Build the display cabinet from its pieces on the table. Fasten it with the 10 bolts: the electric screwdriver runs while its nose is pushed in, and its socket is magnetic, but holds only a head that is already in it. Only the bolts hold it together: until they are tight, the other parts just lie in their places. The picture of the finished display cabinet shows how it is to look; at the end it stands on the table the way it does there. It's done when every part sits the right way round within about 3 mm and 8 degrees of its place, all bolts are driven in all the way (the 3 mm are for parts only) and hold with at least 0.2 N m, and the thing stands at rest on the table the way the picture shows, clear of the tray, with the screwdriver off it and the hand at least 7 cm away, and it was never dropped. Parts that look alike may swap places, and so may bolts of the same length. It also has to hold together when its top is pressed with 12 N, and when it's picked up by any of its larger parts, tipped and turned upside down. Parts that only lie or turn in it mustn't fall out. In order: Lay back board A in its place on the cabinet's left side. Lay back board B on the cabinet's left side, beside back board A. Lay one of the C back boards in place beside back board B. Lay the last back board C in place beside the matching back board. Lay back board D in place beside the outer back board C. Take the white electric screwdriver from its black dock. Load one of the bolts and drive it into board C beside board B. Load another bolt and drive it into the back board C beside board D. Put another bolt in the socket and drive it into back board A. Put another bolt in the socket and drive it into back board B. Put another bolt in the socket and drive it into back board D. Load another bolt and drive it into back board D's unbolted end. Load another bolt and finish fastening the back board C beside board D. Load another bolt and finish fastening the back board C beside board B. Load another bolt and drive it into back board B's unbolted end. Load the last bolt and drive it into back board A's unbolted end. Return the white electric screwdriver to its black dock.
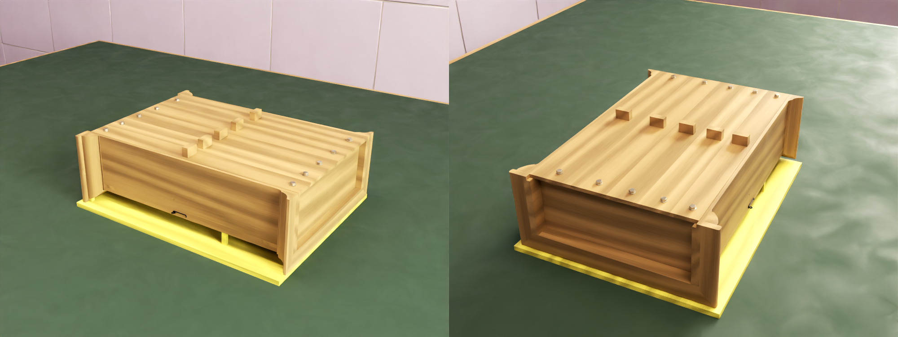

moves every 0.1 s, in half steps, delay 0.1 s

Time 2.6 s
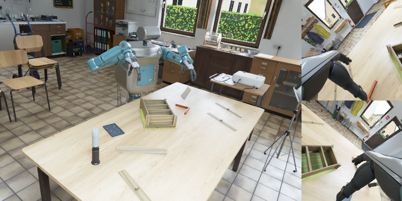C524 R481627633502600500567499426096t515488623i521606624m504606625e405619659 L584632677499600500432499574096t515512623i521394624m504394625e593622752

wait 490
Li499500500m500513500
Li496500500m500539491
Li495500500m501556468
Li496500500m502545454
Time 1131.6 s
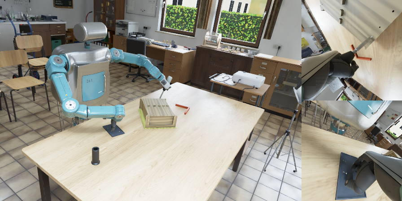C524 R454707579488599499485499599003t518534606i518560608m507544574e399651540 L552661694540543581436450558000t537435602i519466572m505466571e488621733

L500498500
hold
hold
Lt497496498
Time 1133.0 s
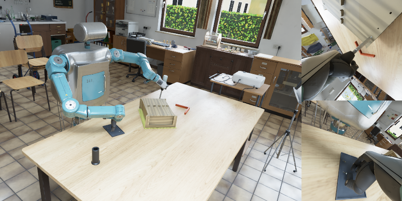C524 R454707579488599499485499599003t518534606i518560608m507544574e399651540 L545658694549532581426466558000t536435602i519466572m505466571e486619736

L483498501501500484500
L496504501
L500508500
L500512500
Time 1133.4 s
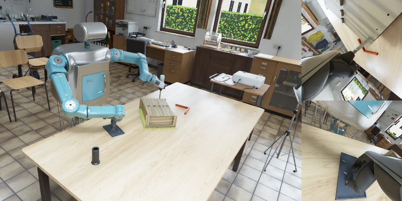C524 R454707579488599499485499599003t518534606i518560608m507544574e399651540 L543658694551528581423472558000t536435602i519466572m505466571e486620736

L500514500500500500500
L500514500
L499512502
hold
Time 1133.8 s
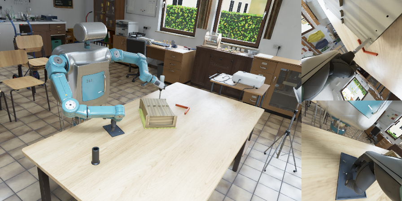C524 R454707579488599499485499599003t518534606i518560608m507544574e399651540 L543659694551529581423473558000t536435602i519466572m505466571e485620736

hold
L500512500
hold
hold
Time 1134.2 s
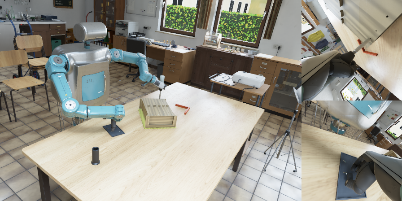C524 R454707579488599499485499599003t518534606i518560608m507544574e399651540 L543659694551529581423473558000t536435602i519466572m505466571e485620736

hold
L500510500
hold
L502510501
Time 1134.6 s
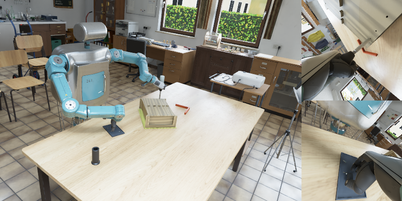C524 R454707579488599499485499599003t518534606i518560608m507544574e399651540 L543659694551529581423473558000t536435602i519466572m505466571e485620736

hold
hold
hold
L499510502
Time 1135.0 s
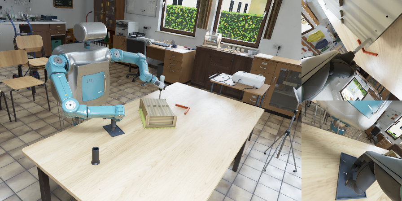C524 R454707579488599499485499599003t518534606i518560608m507544574e399651540 L543659694551529581423472558000t536435602i519466572m505466571e485620736

L500510500i503490484
hold
L500510500
hold
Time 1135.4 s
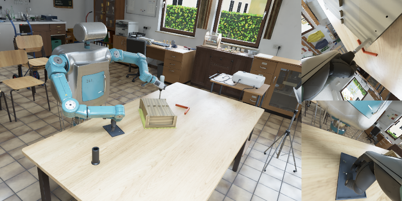C524 R454707579488599499485499599003t518534606i518560608m507544574e399651540 L543659694551529581423472558000t536435602i519466572m505466571e485620736

L500510500
hold
hold
L500510500
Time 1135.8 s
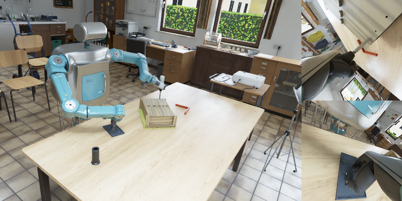C524 R454707579488599499485499599003t518534606i518560608m507544574e399651540 L543659694551529581423472558000t536435602i519466572m505466571e485620736

L500512500
Lt498496498
hold
L499512502
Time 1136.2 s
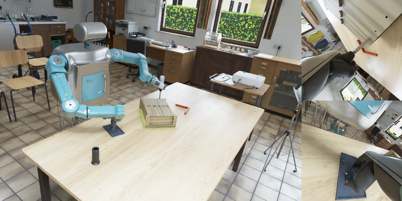C524 R454707579488599499485499599003t518534606i518560608m507544574e399651540 L543660694551529581423473558000t537435602i519466572m505466571e485620736

hold
L499510502
L499510502
hold
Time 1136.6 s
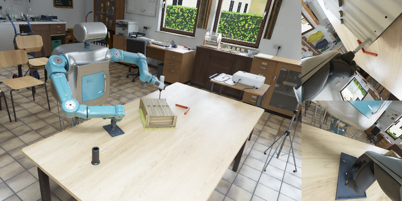C524 R454707579488599499485499599003t518534606i518560608m507544574e399651540 L543660694551529581423473558000t537435602i520466572m505466571e485620736

hold
L498512499
hold
L500510500
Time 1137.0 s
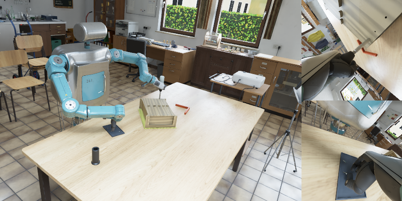C524 R454707579488599499485499599003t518534606i518560608m507544574e399651540 L543660694551529581423473558000t537435602i520466572m505466571e485620736

hold
hold
hold
L500510500
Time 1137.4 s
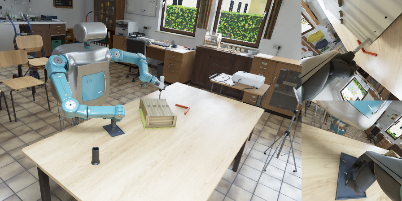C524 R454707579488599499485499599003t518534606i518560608m507544574e399651540 L543660694551529581423473558000t537435602i520466572m505466571e485621736

hold
hold
hold
hold
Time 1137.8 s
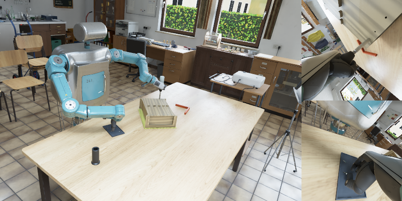C524 R454707579488599499485499599003t518534606i518560608m507544574e399651540 L543660694551529581423473558000t537435602i520466572m505466571e485621736

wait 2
Lm501491485
L500506500i502490484
L499500502
L499496502
L500498500
hold
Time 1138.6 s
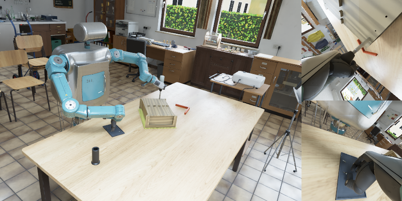C524 R454707579488599499485499599003t518534606i518560608m507544574e399651540 L543659694551529581423472558000t537435602i520466572m506465571e485620736

L500502500
L500494500
L499486502
L501476503
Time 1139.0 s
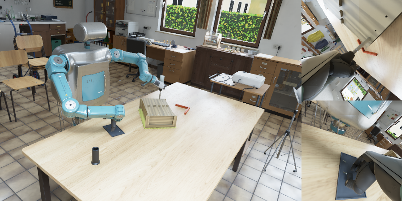C524 R454707579488599499485499599003t518534606i518560608m507544574e399651540 L543659694551528581423472558000t537435602i520466572m506465571e485620736

L499468502m501492484
L498478499
hold
hold
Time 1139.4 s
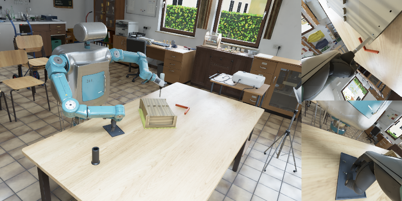C524 R454707579488599499485499599003t518534606i518560608m507544574e399651540 L543654694551527582423472558000t537435602i520466572m506465571e486618737

hold
hold
hold
hold
L500498500
hold
Lt497496498m500492484
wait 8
Lm501492483
hold
hold
hold
hold
hold
hold
L497488495499502502500
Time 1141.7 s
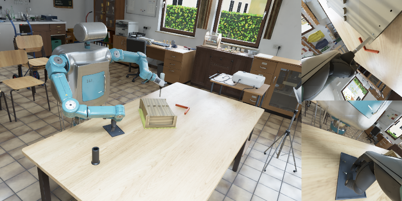C524 R454707579488599499485499599003t518534606i518560608m507544574e399651540 L543654694551527582423472558000t537435602i520466572m505466571e486618737

L494468487499504502500
L488458467497510501500
L480466432497520501500
L475474410500526500500
